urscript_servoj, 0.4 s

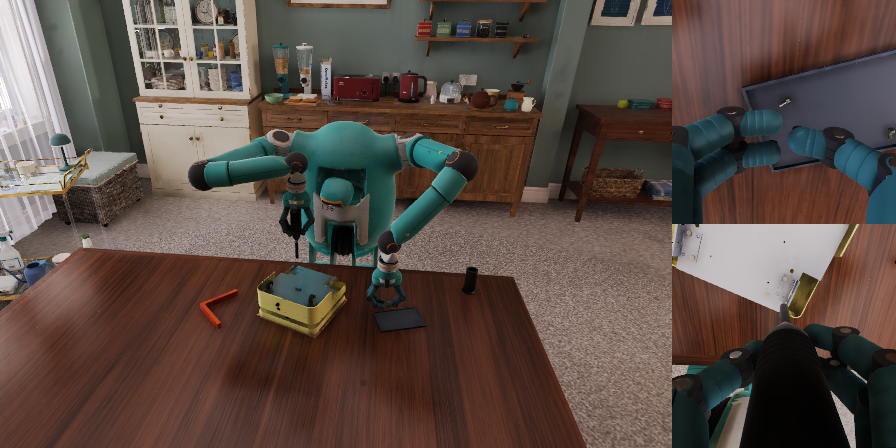R joints 78 56 -55 137 -85 100 3, 279 -133 234, -1 -2 -100, 8 -100 2, 21, tips 0 -19 146, 12 22 146, -12 17 146. L joints 102 48 -121 106 92 -44 -16, 406 165 45, 0 0 -100, 1 100 0, 4, tips 0 11 129, 12 -9 130, -12 -9 130. Torso joints 486. Base. Camera 1551 108 922, -89 -8 -46, -9 100 1
servoj([1.3696, 0.9720, -0.9664, 2.3980, -1.4773, 1.7518, 0.0496]) # right
rq_move(212) # right
set_thumb([0.000, -0.019, 0.146]) # right
set_index([0.012, 0.022, 0.146]) # right
set_middle([-0.012, 0.017, 0.146]) # right
servoj([1.7806, 0.8335, -2.1192, 1.8509, 1.5990, -0.7747, -0.2872]) # left
rq_move(248) # left
set_thumb([0.000, 0.011, 0.129]) # left
set_index([0.012, -0.009, 0.130]) # left
set_middle([-0.012, -0.009, 0.130]) # left
set_torso([0.486])
set_base([0.000, 0.000, 0.0000])

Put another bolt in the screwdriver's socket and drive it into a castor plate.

servoj([1.3717, 0.9713, -0.9653, 2.3975, -1.4746, 1.7531, 0.0508]) # right
rq_move(242) # right
set_thumb([0.000, 0.011, 0.130]) # right
set_index([0.012, -0.008, 0.131]) # right
set_middle([-0.012, -0.003, 0.138]) # right
servoj([1.7616, 0.8355, -2.1244, 1.8501, 1.5622, -0.7469, -0.2611]) # left
rq_move(245) # left
set_thumb([0.000, 0.011, 0.130]) # left
set_index([0.012, -0.011, 0.131]) # left
set_middle([-0.012, -0.010, 0.131]) # left
